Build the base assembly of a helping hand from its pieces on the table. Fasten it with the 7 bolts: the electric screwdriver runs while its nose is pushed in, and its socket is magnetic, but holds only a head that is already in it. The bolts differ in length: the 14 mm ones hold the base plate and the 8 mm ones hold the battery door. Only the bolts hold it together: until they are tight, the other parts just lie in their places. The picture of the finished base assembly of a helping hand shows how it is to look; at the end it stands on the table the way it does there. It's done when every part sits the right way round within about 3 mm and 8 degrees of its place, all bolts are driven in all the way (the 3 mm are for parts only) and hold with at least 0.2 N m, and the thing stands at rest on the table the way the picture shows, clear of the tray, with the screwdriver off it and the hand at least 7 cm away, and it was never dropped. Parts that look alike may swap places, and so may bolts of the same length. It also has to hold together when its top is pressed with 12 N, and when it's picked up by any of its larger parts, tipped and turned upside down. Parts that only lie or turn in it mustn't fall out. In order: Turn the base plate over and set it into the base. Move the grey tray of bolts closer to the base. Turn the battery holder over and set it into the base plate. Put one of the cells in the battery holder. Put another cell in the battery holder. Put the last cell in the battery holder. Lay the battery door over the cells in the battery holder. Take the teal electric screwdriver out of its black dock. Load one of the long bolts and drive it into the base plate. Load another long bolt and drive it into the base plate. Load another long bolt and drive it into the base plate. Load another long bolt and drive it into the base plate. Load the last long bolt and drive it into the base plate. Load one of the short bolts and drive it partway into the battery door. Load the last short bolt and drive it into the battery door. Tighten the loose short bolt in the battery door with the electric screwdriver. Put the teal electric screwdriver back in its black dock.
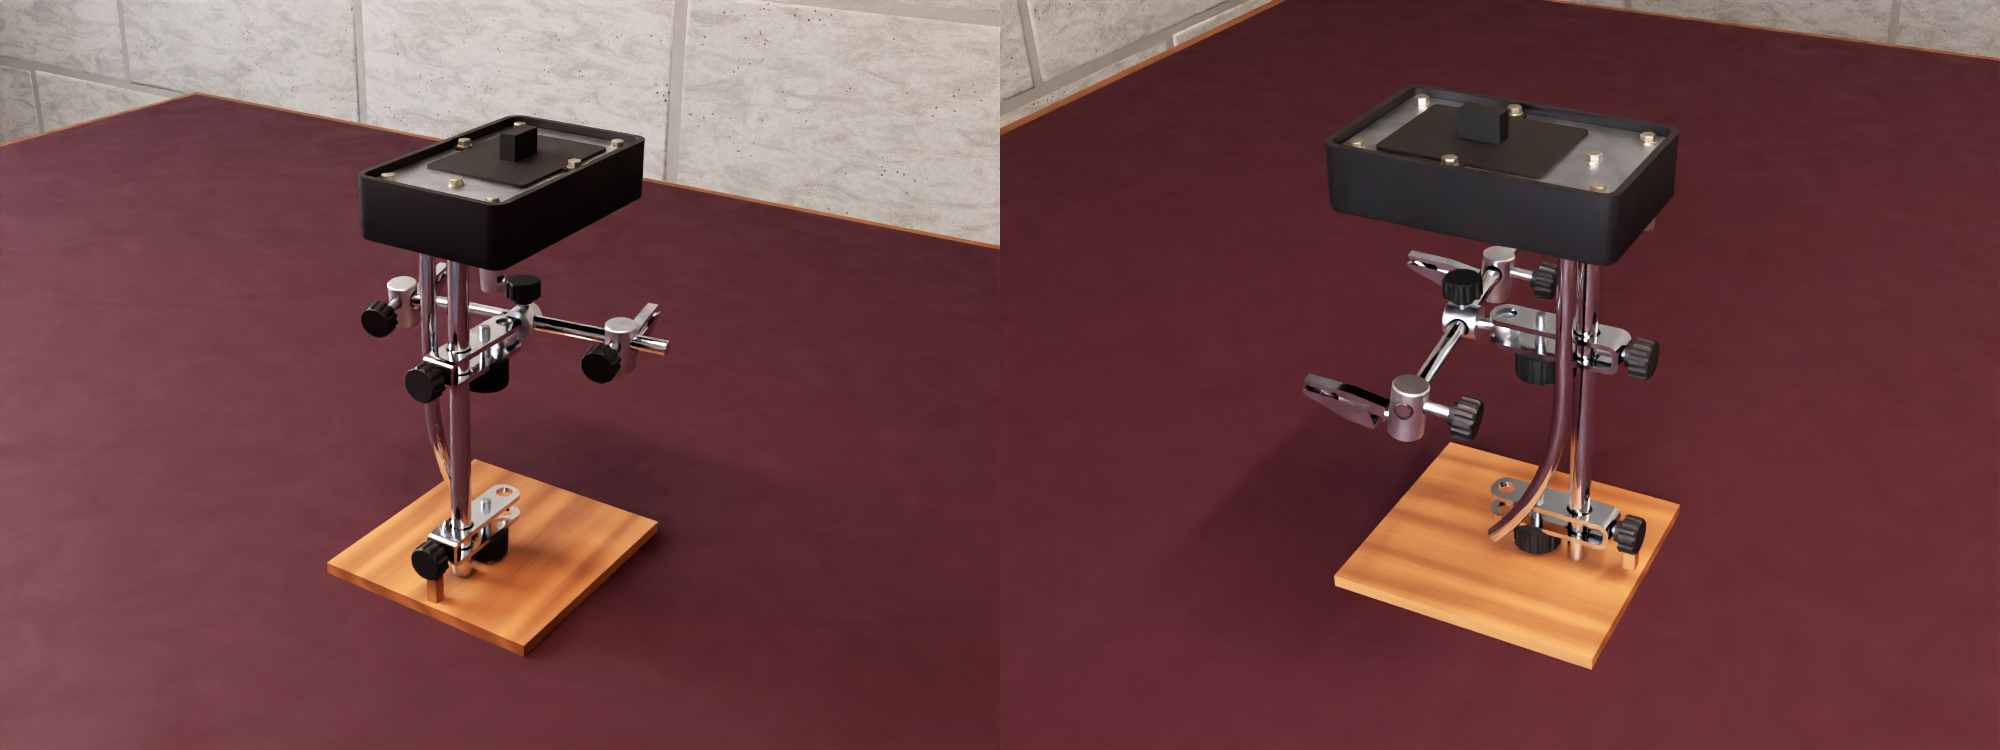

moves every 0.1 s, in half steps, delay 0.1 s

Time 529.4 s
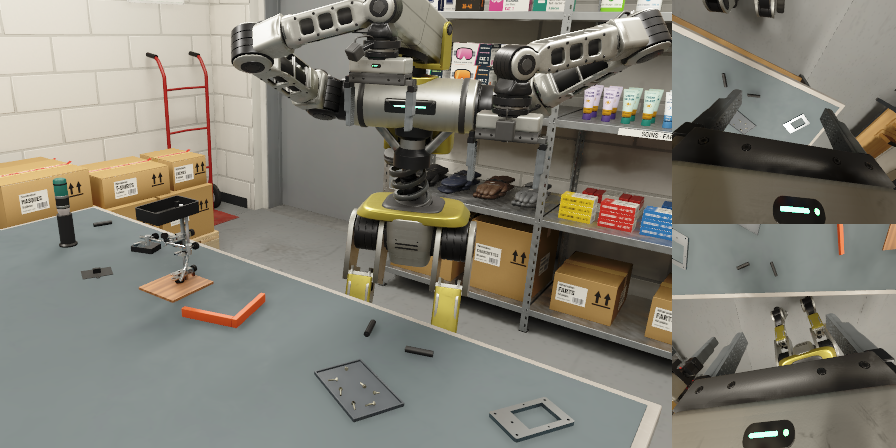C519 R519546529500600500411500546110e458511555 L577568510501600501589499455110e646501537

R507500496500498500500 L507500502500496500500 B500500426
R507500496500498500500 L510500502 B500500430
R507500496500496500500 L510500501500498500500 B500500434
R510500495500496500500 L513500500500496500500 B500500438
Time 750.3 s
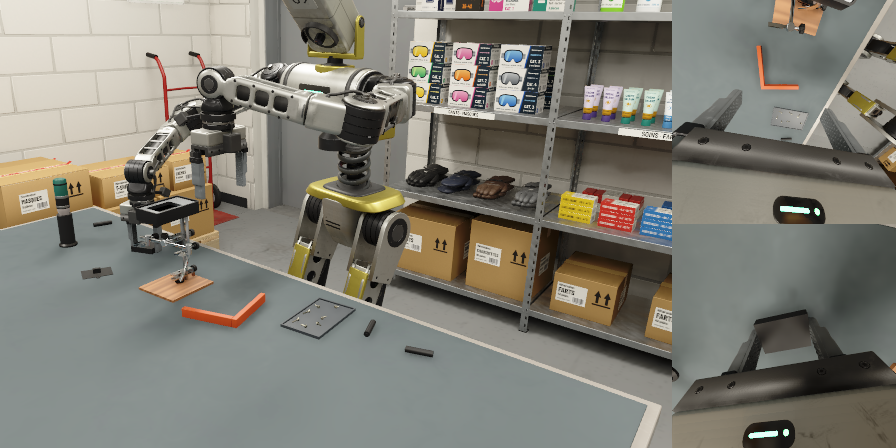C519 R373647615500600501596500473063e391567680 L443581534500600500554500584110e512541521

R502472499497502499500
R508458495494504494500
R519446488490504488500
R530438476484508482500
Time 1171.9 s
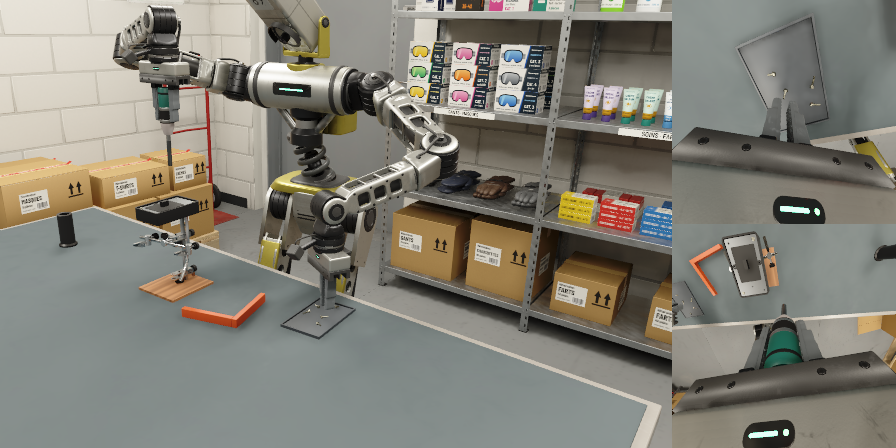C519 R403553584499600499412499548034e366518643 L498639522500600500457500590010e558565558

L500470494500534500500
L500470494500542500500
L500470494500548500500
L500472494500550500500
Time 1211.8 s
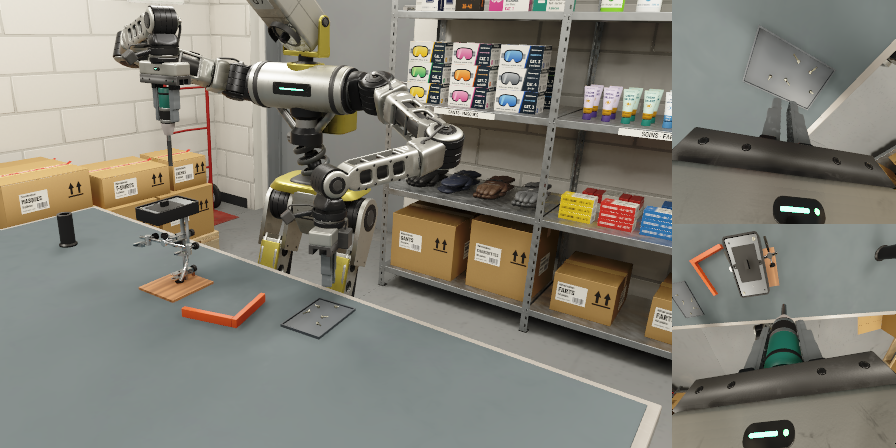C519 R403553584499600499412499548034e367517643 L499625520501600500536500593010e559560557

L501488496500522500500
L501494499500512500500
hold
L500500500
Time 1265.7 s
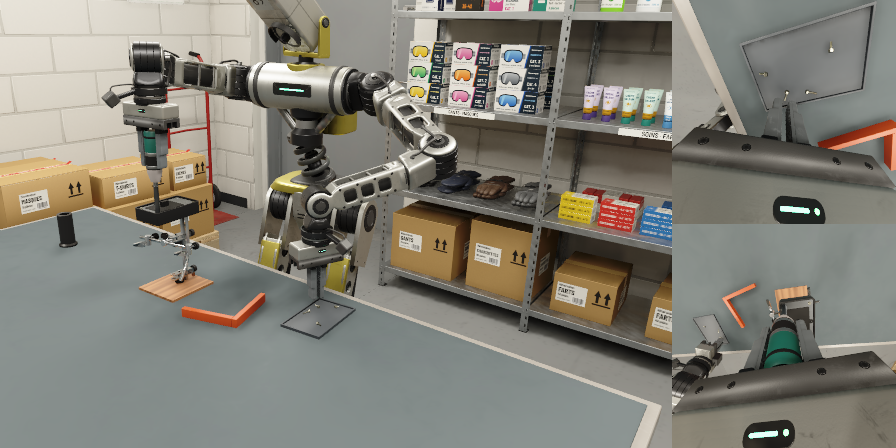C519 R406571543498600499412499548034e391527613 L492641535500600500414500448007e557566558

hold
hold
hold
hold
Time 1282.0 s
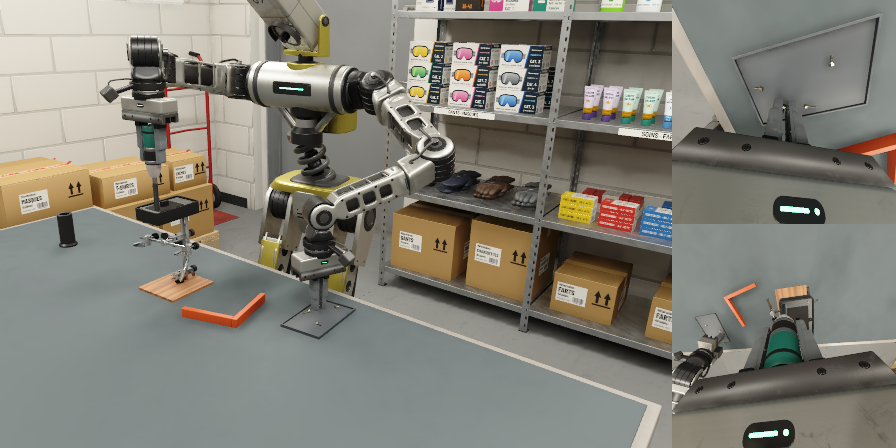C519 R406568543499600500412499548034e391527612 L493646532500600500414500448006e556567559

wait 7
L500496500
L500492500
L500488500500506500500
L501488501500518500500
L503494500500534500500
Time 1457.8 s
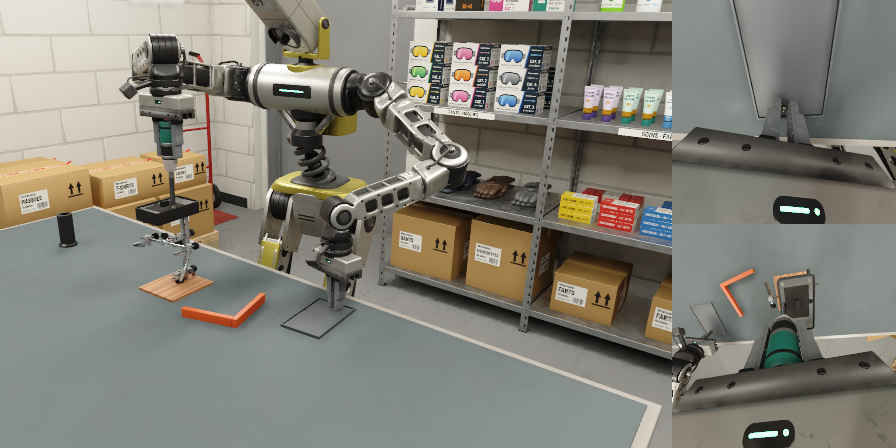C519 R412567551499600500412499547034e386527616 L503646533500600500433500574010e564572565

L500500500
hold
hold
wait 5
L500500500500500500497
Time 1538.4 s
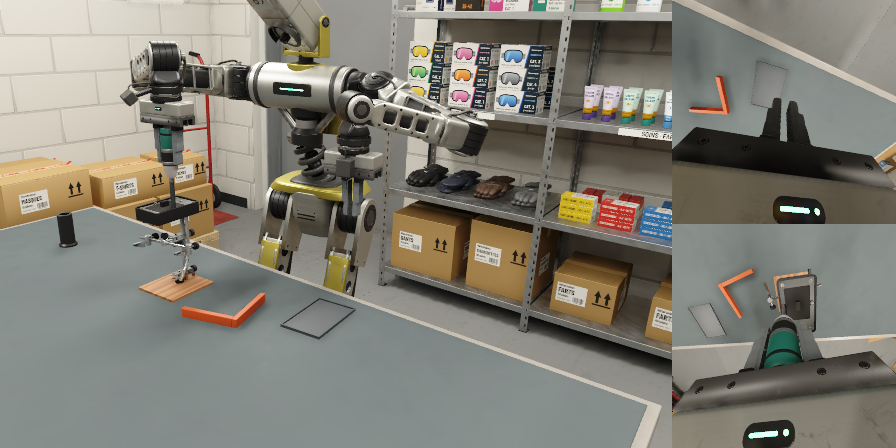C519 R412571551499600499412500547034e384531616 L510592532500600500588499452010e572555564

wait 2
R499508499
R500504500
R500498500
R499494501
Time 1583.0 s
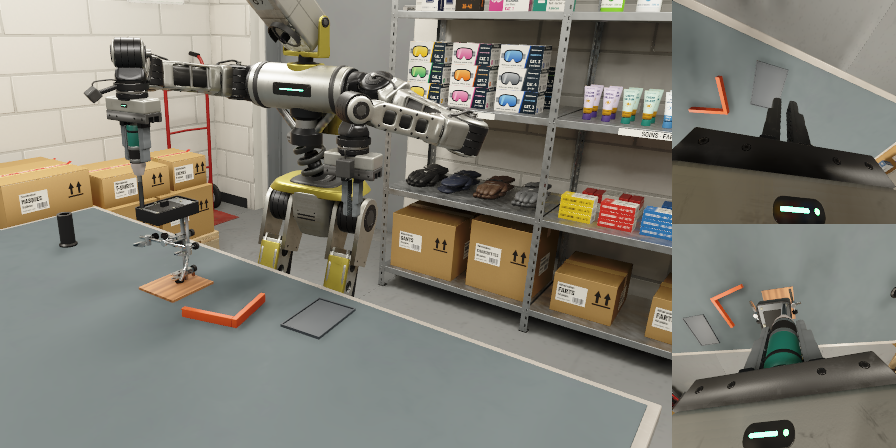C519 R395569550499600500412500547034e381530619 L510592532501600500588499452010e572555564

R486478514500504500500
R472484526500510500500
R454496542500514500500
R439506555500516500500
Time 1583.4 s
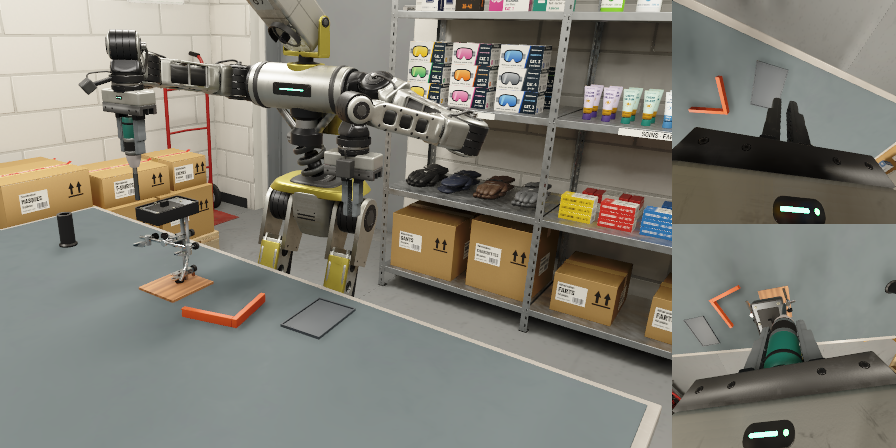C519 R391566554499600499414500551034e379528622 L510592532501600500588500452010e572555564

R431512564500520500500
R428514567500522500500
R426518568500522500500
R425518569501522499500
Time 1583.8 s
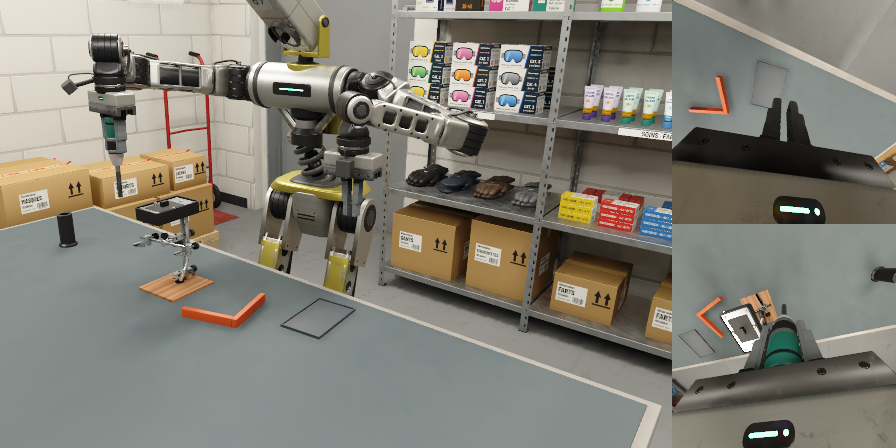C519 R377569567499600499423500563034e368531635 L510592532500600500588500452010e572555564

R425518569501522499500
R426518568501522501500
R425518569501522501500
R425516569500522500500
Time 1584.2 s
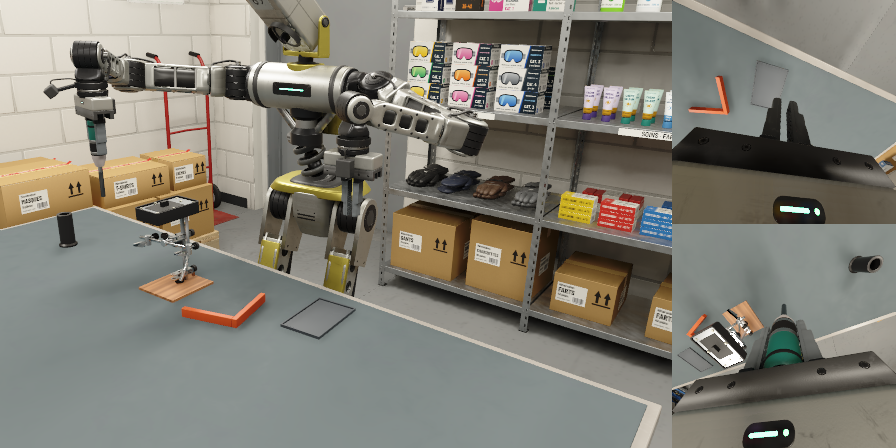C519 R361573582499600500434499575034e360534650 L510592532500600500588500452010e572555564

R424516568500522500500
R424518568500522500500
R425518569500522500500
R425518569501522501500
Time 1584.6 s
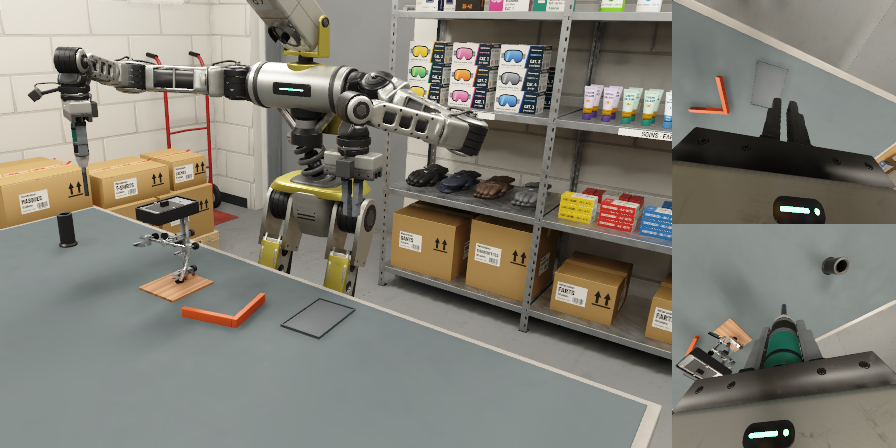C519 R344577596499600500447500585034e356537665 L510592532501600500588500452010e572555564

R425518569501522501500
R428518569500522500500
R429518568500520500500
R433520564501518501500
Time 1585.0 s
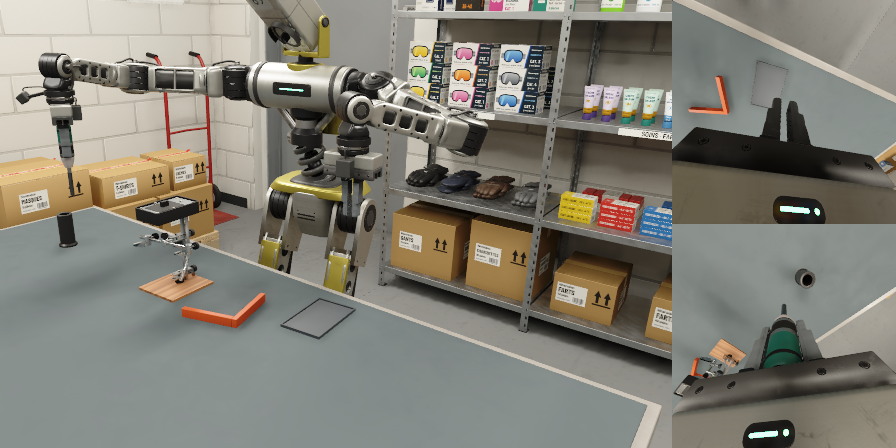C519 R328581611499600500462500592034e356538676 L510592532501600500588499452010e572555564

R444526549501516501500
R460532536500512500500
R476534522500506500500
R490532510
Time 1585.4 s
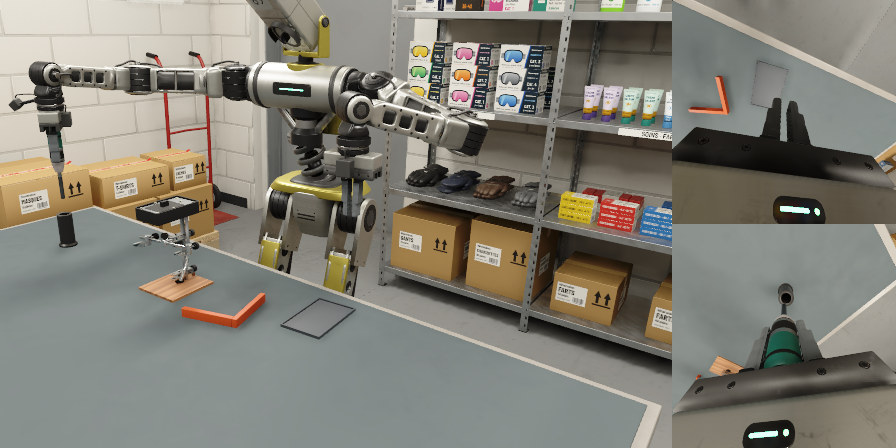C519 R318588621499600501471499596034e356540682 L510592532501600500588499452010e572555564

R497524503
R500514500
R500504500500502500500
hold
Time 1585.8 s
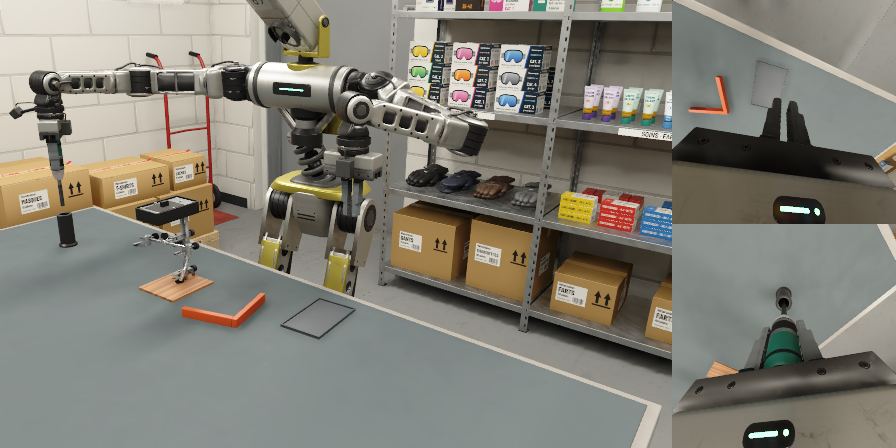C519 R317593622499600501472499596034e356541682 L510592532501600500588499452010e572555564

hold
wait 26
R501500499
R501504499
R503508500
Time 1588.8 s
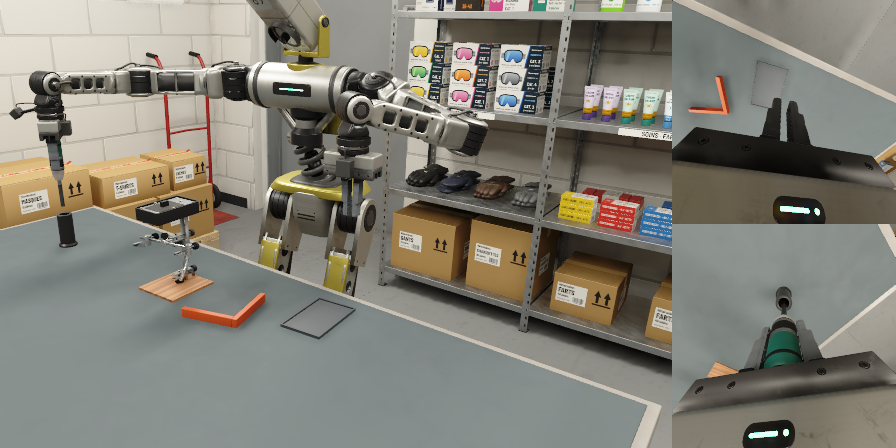C519 R317593622499600501473499596034e356541682 L510592532501600500588499452010e572555564

R501514501499498501500
R501518501
R501520499
R501522499
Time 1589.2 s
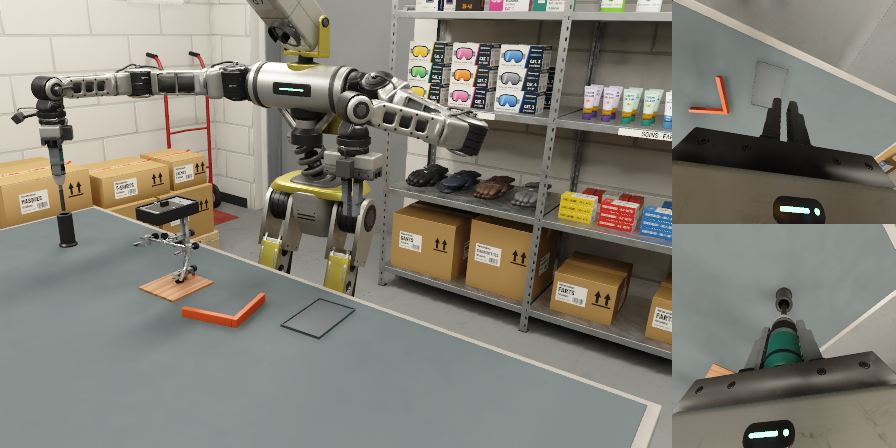C519 R317596622499600500472499596034e356542683 L510592532501600500588499452010e572555564

R500526500
R501530501
R501536501e500502500
R500540500
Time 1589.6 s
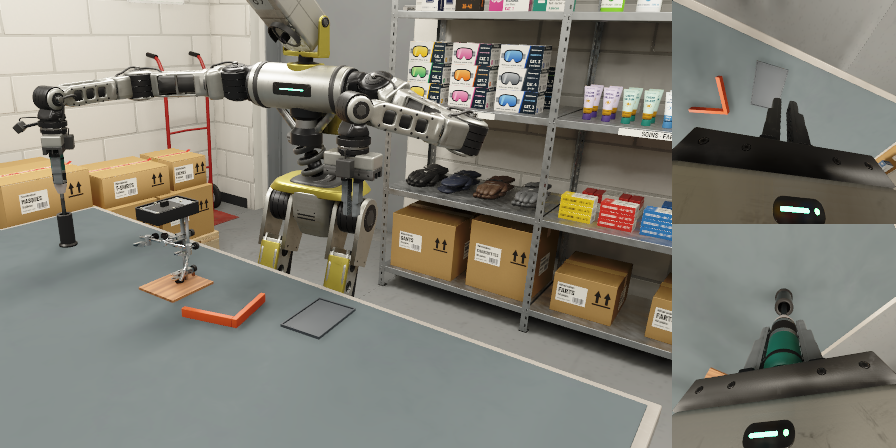C519 R317603622499600500472499596034e356544683 L510592532501600500588499452010e572555564

R500540500
R500538500
R500528500
R500516500
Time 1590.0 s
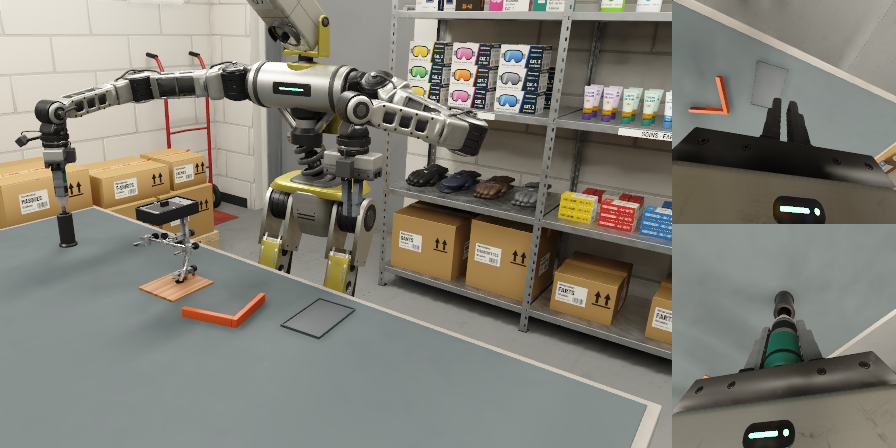C519 R317612622499600500472499596034e356545682 L510592532501600500588499452010e572554564

hold
R500500500
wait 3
R500500500
R500504500
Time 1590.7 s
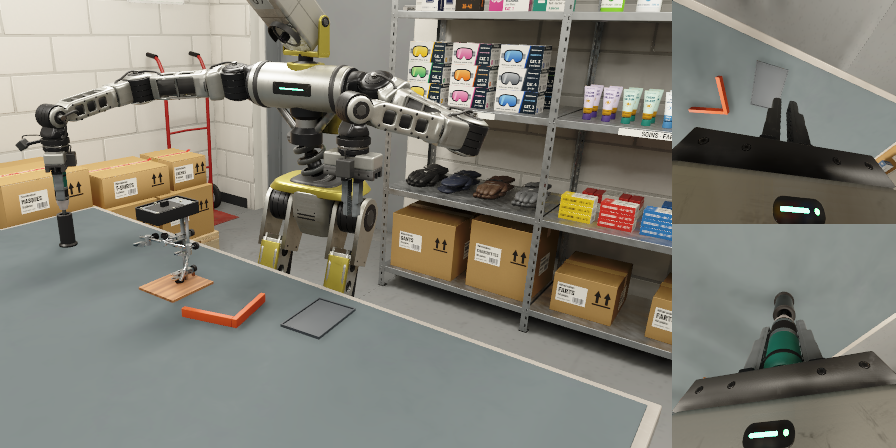C519 R317613622499600500472499596034e356546682 L510592532501600500588499452010e572554564

R501508499
R501508499
R500508500
R500508500
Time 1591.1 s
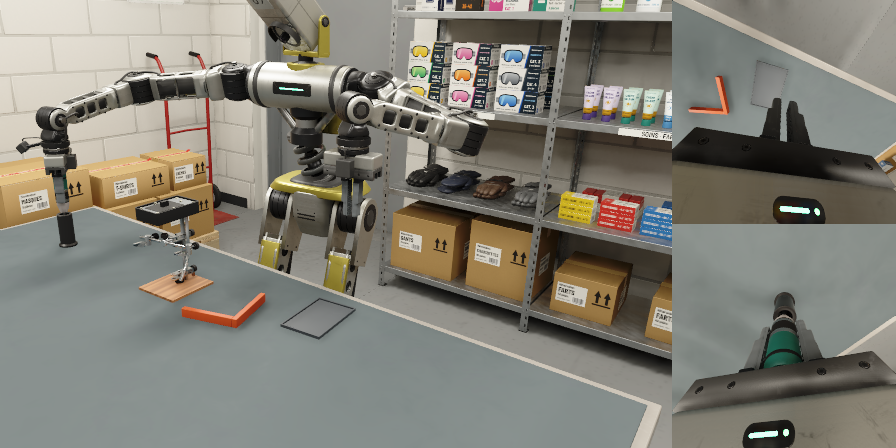C519 R317615622499600500472500596034e356546681 L510592532501600500588499452010e572554564

R500508500
R500508500
R500508500
R500506500
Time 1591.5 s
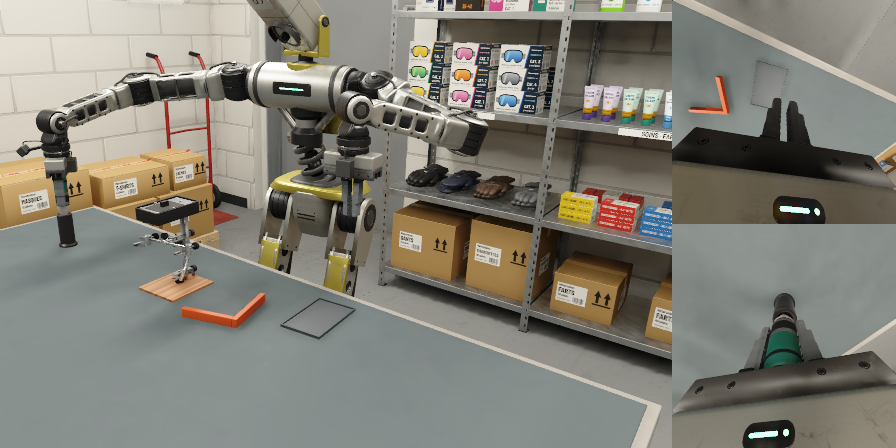C519 R317617622499600500472500596034e356547681 L510592532501600500588499452010e572554564

R501506501
R501508501
R501508499
R500496500
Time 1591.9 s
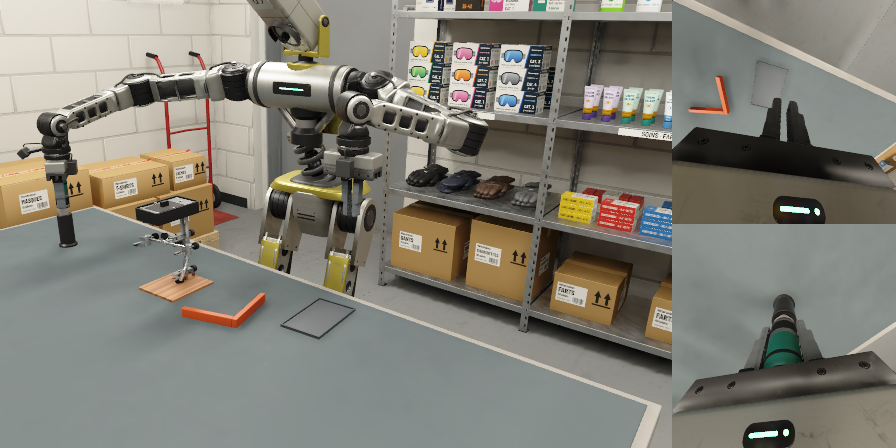C519 R317619622498600500472499596034e356548681 L510592532501600500588499452010e572554564

R501494499
hold
hold
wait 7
R501500499500500500526
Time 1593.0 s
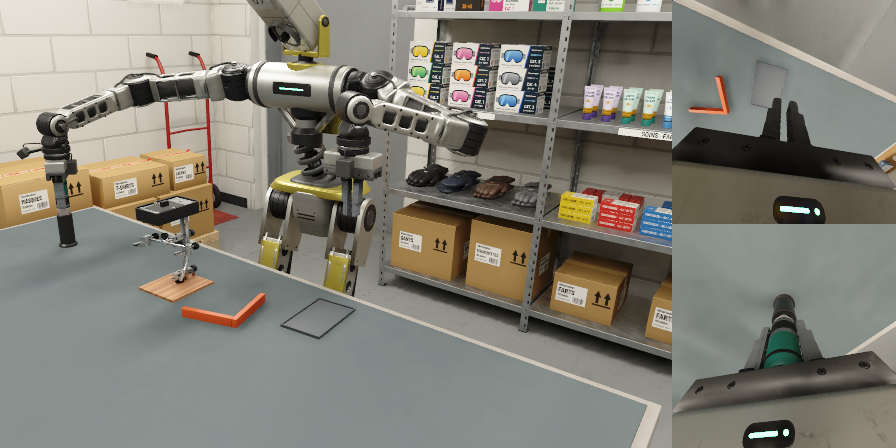C519 R317619622499600500472499596034e356548681 L510592532501600500588499452010e572554564

hold
hold
hold
R500498503
R501494501
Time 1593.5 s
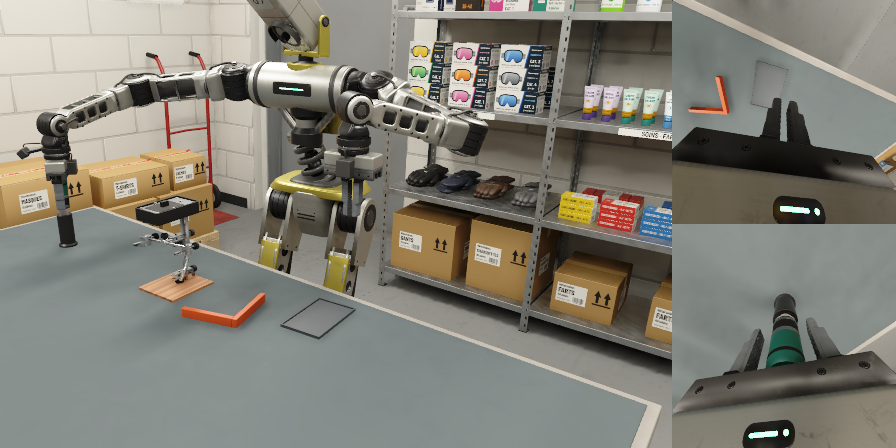C519 R317619621498600500472499596060e356548681 L510592532501600500588499452010e572554564

R500486500
R500476500
R500464500
R500452500
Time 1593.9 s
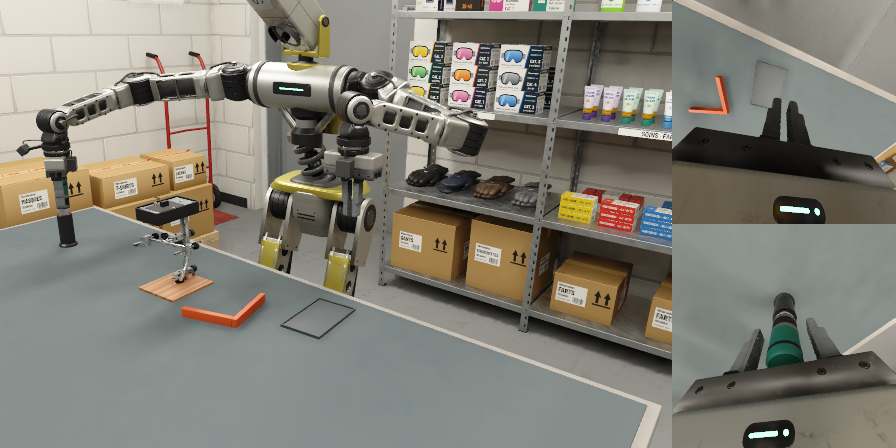C519 R317616622499600500472499596060e356547681 L510592532501600500588499452010e572554564

R500442500
R499436501
R499432501
R500432500
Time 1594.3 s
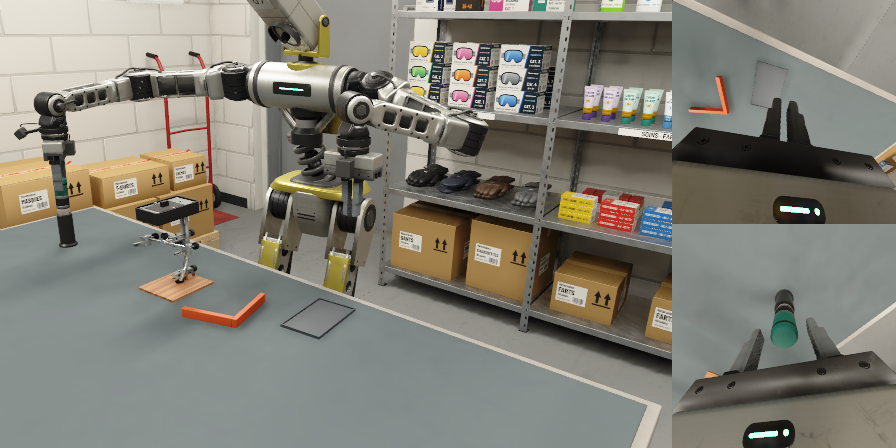C519 R317604622498600500472499596060e356544683 L510592532501600500588499452010e572554564

R500438500
R500456500
R500474500
R500488500
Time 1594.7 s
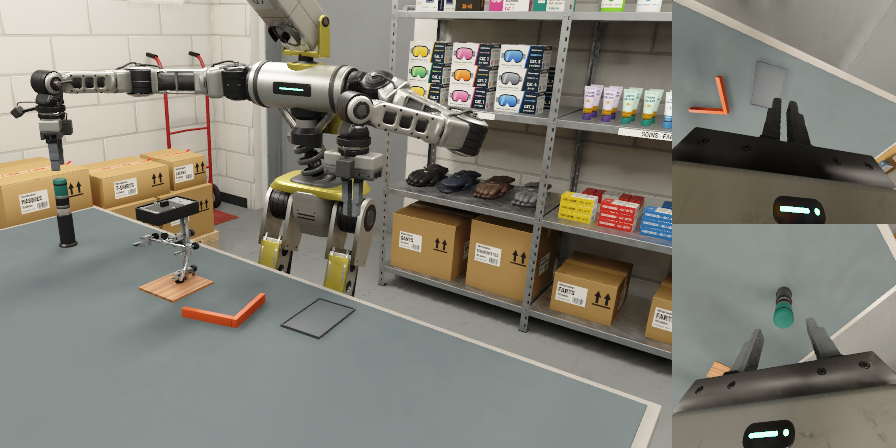C519 R317591622498600500472499596060e356541683 L510592532501600500588499452010e572554564

hold
hold
hold
hold
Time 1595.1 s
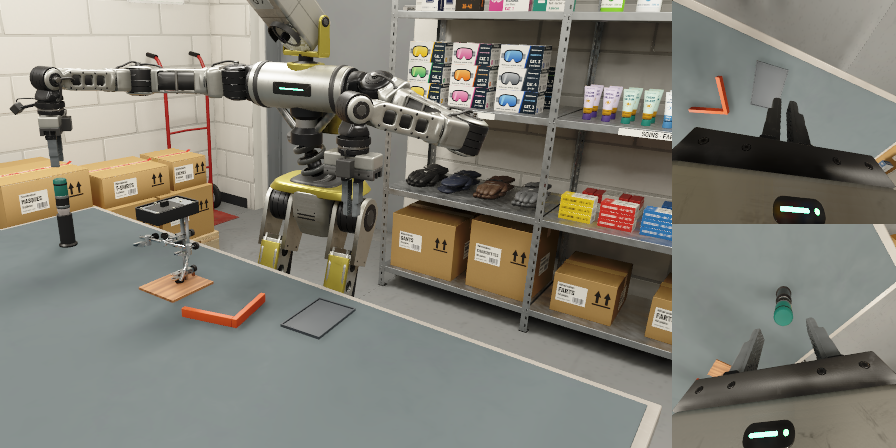C519 R317590622498600500472499596060e356541683 L510592532501600500588499452010e572554564

hold
hold
hold
hold
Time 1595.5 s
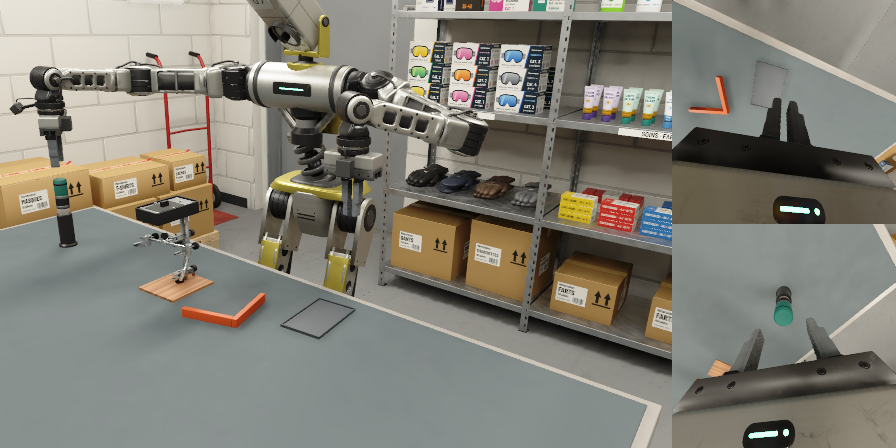C519 R317590622498600500472499596060e356541683 L510592532501600500588499452010e572554564

hold
hold
hold
hold
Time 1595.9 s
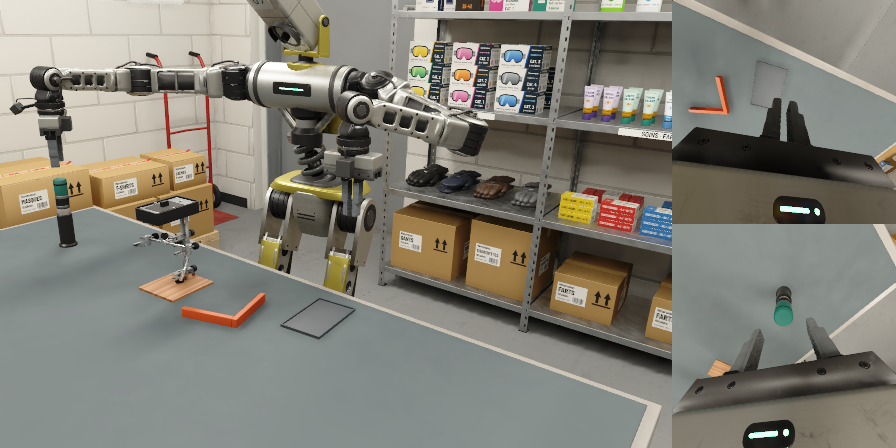C519 R317590622498600500472499596060e356541683 L510592532501600500588499452010e572554564

done
